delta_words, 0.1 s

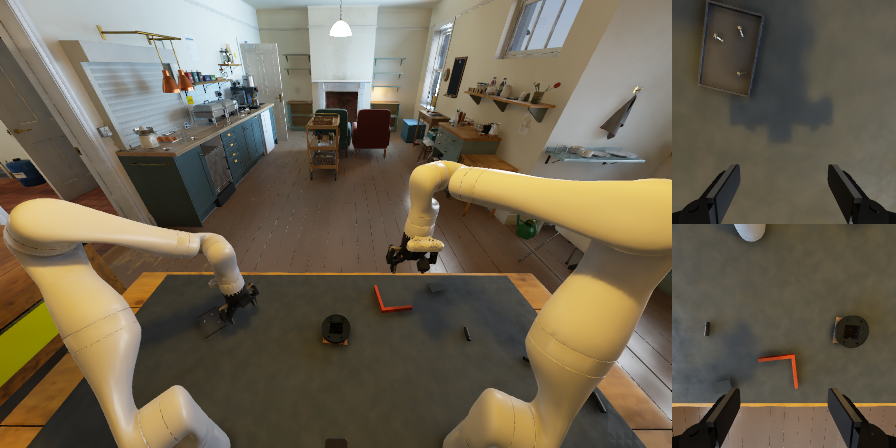R 228 524 497, 0 100 0, -100 0 0, 85. L -347 752 499, 1 100 0, 58 0 82, 85. Camera 843, 0 58 82, 100 0 0

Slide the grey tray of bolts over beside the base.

R right 0 tipaway 0 L left 54 down 3 away 5 cw 4 tipleft 1
